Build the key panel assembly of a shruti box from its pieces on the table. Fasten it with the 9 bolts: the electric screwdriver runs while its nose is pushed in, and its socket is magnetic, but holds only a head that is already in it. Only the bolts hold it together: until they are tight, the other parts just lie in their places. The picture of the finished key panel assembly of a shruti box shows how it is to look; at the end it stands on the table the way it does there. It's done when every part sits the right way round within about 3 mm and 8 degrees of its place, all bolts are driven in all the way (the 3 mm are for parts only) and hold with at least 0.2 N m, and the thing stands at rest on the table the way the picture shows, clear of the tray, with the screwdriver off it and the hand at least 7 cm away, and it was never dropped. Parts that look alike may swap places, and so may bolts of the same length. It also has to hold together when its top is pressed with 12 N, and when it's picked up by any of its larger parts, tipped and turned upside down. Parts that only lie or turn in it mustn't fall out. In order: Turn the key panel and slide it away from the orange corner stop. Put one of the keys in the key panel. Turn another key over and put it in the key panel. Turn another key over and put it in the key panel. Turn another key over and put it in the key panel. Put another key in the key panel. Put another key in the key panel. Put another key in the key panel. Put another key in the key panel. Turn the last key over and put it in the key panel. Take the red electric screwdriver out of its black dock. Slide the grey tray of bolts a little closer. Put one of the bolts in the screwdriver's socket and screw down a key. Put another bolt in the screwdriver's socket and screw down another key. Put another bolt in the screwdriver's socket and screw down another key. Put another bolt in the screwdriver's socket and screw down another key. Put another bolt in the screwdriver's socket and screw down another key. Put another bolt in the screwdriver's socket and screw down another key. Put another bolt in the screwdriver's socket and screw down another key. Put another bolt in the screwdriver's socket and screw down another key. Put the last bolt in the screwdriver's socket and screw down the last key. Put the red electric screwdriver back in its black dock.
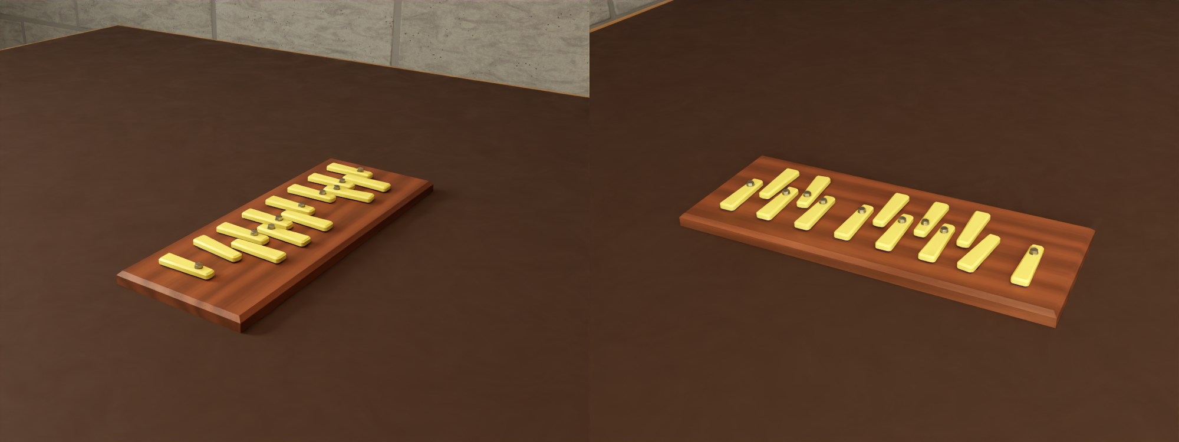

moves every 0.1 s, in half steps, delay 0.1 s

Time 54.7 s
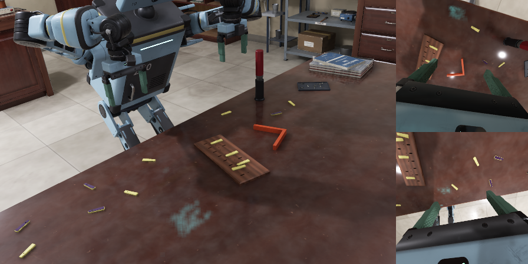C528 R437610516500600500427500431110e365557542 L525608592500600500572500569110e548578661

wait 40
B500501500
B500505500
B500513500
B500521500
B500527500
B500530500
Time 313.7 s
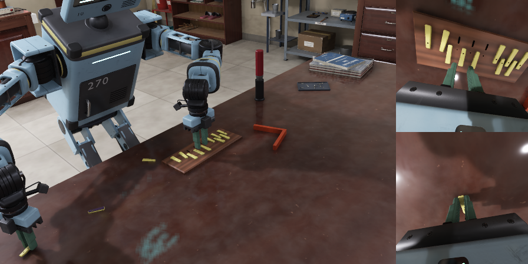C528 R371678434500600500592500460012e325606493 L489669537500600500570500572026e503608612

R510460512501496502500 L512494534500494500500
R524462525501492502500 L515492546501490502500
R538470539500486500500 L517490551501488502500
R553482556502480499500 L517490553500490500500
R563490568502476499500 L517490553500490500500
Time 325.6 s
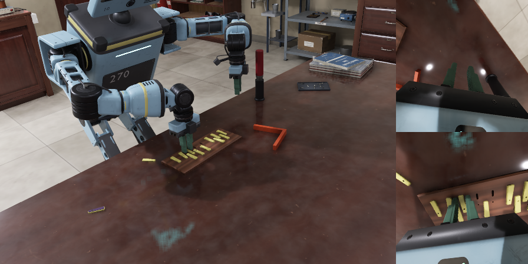C528 R476676542499600500570500571018e403610519 L530658623500600499528501596026e535602700

R500470500500500500506
R500474500
R499482498
hold
hold
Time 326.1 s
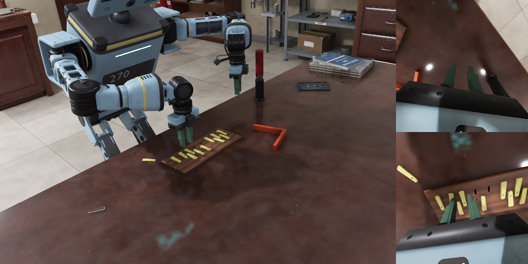C528 R476669542499600500570501571026e403607518 L530658623500600499528501596026e535602700

hold
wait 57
R494500500500496500500
R483500499500492500500
R465500493500484500500
R445500490500476500500
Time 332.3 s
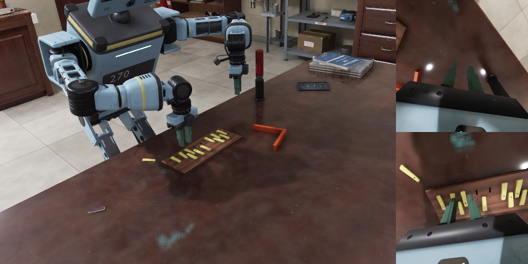C528 R474669541499600500568501573026e401607517 L530658623500600499528501596026e535602700

R426498488500468500500
R413498487500462500500
R408498484500460500500e414488474
R410498484500462500500
R420498487501466502500
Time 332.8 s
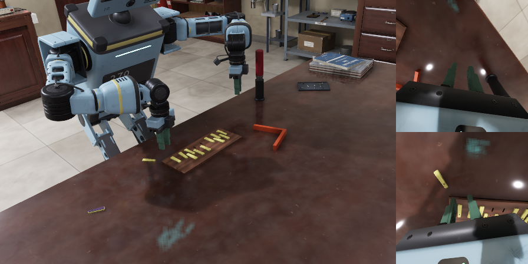C528 R454669538500600499542500591026e382605510 L530658623500600499528501596026e535602700

R433502490501470502500
R454502492501480502500
R474500495502488501500
R489500499
hold
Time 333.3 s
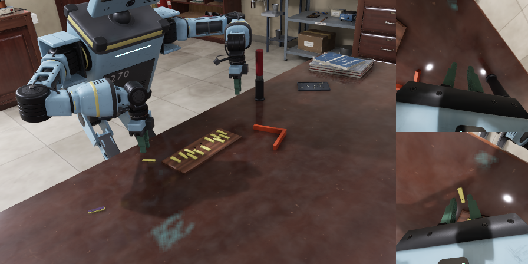C528 R438669535500600500520500598026e367604508 L530658623500600499528501596026e535602700

R500500500
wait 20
R500502500
R500510500
R500522500
R501534498
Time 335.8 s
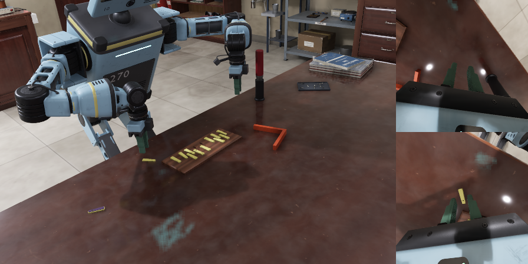C528 R438670535499600500520500598026e366605508 L530658623500600499528501596026e535602700

R501538498
R499536498
R499528498
R498520501
R500510500
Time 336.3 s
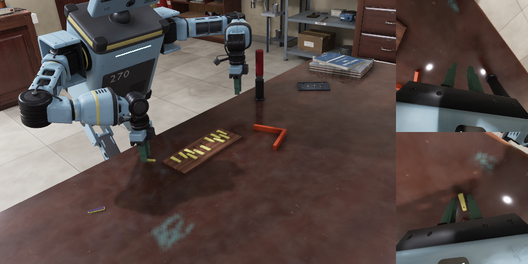C528 R438679535499600501520500598026e367609508 L530658623500600499528501596026e535602700

hold
hold
R498500501498502501474
Re502492499
R500500500500500500500
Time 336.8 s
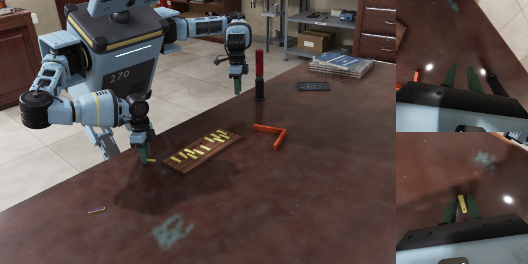C528 R438680535499600500521500598018e367610509 L530658623500600499528501596026e535602700

hold
hold
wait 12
R499492498
R499484498
R502472501
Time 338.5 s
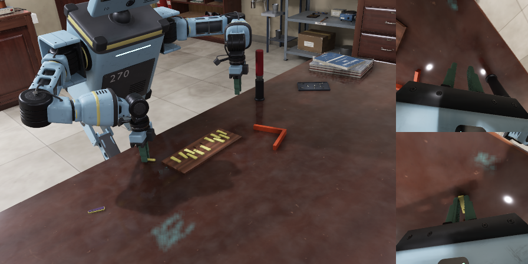C528 R438679535499600500520500598012e367609509 L530658623500600499528501596026e535602700

R507464504500502500500
R521464509500508500500
R541468513500516500500
R562478520500524500500
R577490524500528500500
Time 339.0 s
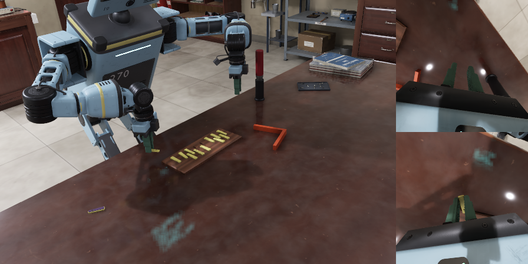C528 R444670537499600500529500596012e372606508 L530658623500600499528501596026e535602700

R588498525500532500500e590500518
R592502526500534500500
R594500530499534498500
R590500533499534498500
R580506527498530499500
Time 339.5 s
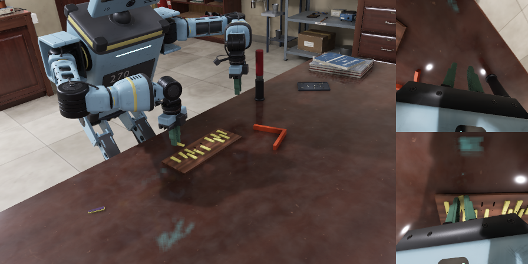C528 R468670545499600500557500582012e395606514 L530658623500600499528501596026e535602700

R566510519498524499500
R544516510499516498500
R527518507502510499500
R511516503500504500500
R504510501
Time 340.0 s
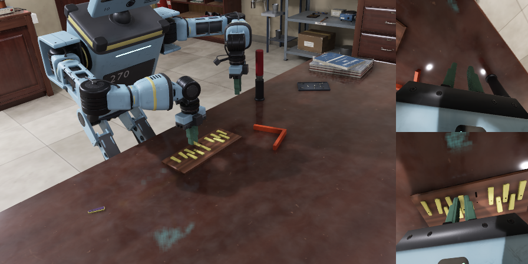C528 R482673549499600500570500571012e410609522 L530658623500600499528501596026e535602700

R500506500
hold
hold
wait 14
R500504500
R500506500
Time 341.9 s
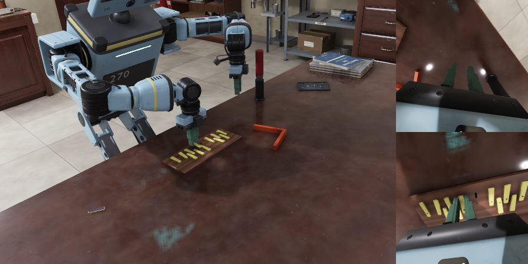C528 R482674549499600499570501571012e410610523 L530658623500600499528501596026e535602700

R500510500
R502510499
R500510500
R500508500
hold
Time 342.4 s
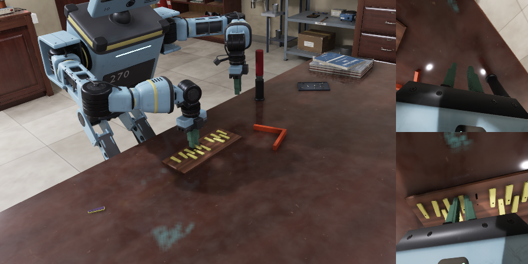C528 R482677548499600499570501571012e410611523 L530658623500600499528501596026e535602700

R500502500
hold
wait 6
R500500500500500500514
R500500500500500500506
hold
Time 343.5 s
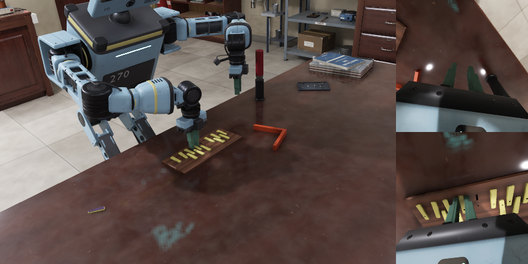C528 R482677548499600499570501571020e410612523 L530658623500600499528501596026e535602700

hold
R500498500
R500492500
R500484500500500500505
R502476499
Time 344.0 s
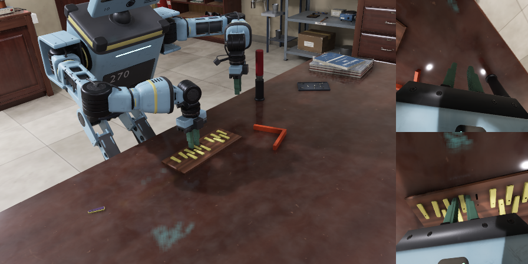C528 R482677548499600499570501571018e410611523 L530658623500600499528501596026e535602700

R502470499500500500506
R500470500
R498476501
hold
hold
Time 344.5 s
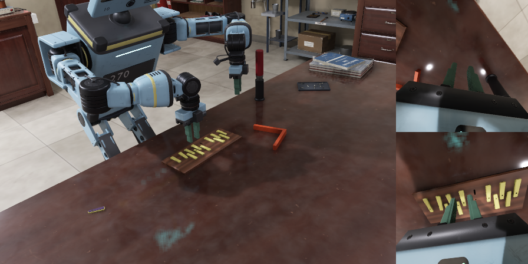C528 R482669549500600499570501571026e410608522 L530658623500600499528501596026e535602700

hold
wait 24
R499500498500502500500
R496500493500504500500
R487498485502510499500
R473498472502522499500
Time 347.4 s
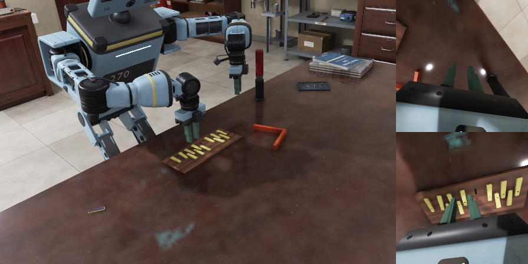C528 R481669547499600500572501570026e410608522 L530658623500600499528501596026e535602700

R459500458500534500500
R446500440500544500500e441492467
R441498431500552500500
R436498427500556500500
R434498427500556500500
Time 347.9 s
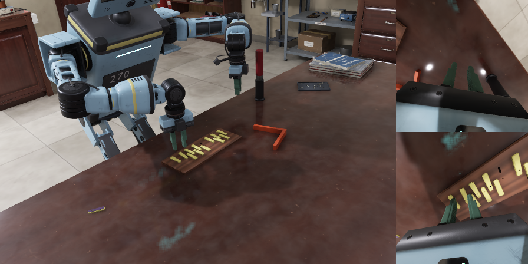C528 R468669533500600500593500537026e396607515 L530658623500600499528501596026e535602700

R434498427500556500500
R434498427501556502500
R434500429501556502500
R434502427500556500500
R434502427500556500500e434492494
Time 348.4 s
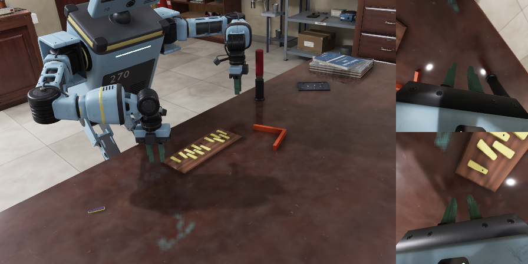C528 R450669513500600500599500484026e375607509 L530658623500600499528501596026e535602700

R434500427500556500500
R434500427500556500500
R432502428501556502500
R434500427501556502500
R434498427498556501500
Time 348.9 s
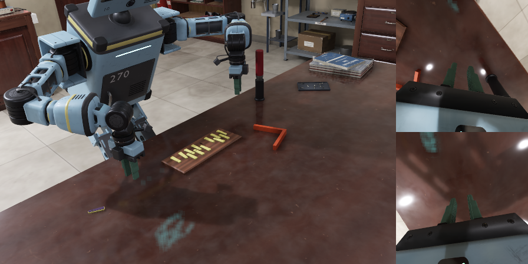C528 R431669493500600501577501436026e358606508 L530658623500600499528501596026e535602700

R436500429498556501500
R439500432500554500500
R445500437500548500500e474492503
R454500446500538500500
R469500463500528500500
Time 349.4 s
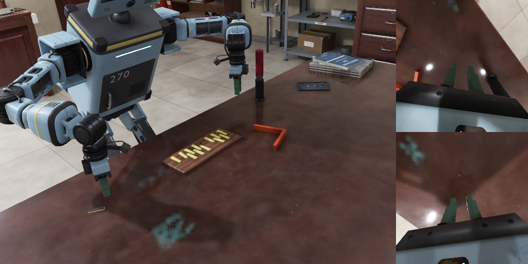C528 R415669475500600500537500407026e347605509 L530658623500600499528501596026e535602700

R481500478498516501500
R493502491498506501500
hold
R500500500
hold
hold
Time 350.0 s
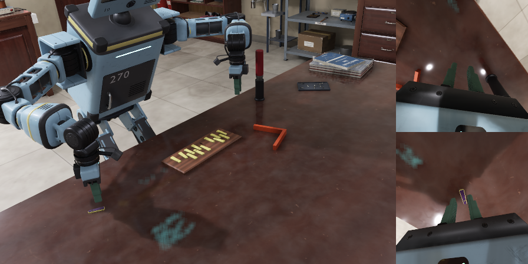C528 R411669470500600500527500404026e346605510 L530658623500600499528501596026e535602700

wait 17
R498502499
R494506500
R487516497500498500500
R479524493500496500500
R474530491500496500500
R475536492500496500500
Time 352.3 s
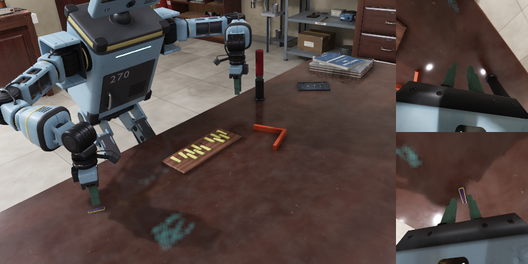C528 R409671470500600500528500404026e344606510 L530658623500600499528501596026e535602700

R482532495
R491524496500498500500
R495516497
R500510500
R500506500
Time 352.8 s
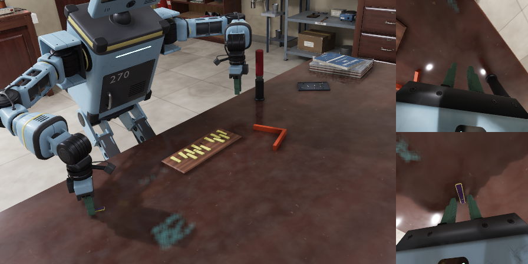C528 R405679468500600500530500405026e343608511 L530658623500600499528501596026e535602700

hold
R500500500
R500500500500500500474
hold
hold
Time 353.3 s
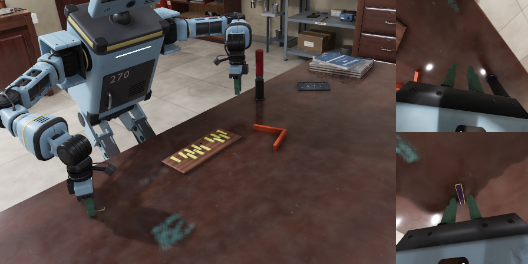C528 R405680468500600500530500405022e343608511 L530658623500600499528501596026e535602700

hold
hold
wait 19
R500498500 L500498500501500502500
R500492500 L498494501502498508500
R502482499500498500500 L496486501504496513500
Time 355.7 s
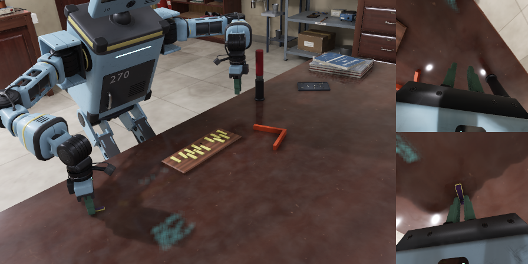C528 R405680468500600500530500405010e343608511 L530657623498600500528501596026e535602700

R502468501501496502500 L492470502507492525500
R505454505501490502500 L490456501510486537500
R514448513499478504500 L490448501511484547500
R523448523496462509500 L488442501508484552500
R534450532491444513500e521476494 L487436499507482554500e502490485
